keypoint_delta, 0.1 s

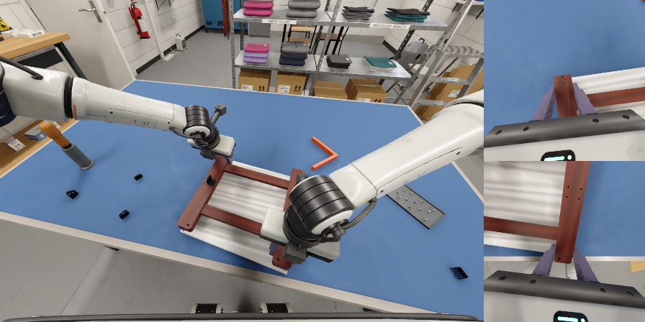R 103 470 111, 0 100 0, 94 0 -34, 43. L -67 472 427, 14 91 40, 94 0 -34, 43. Base. Camera 523, 0 75 66, 100 0 0

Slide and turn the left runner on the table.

R499500500482500507518500494 L500499500518500494482500506 B500500500
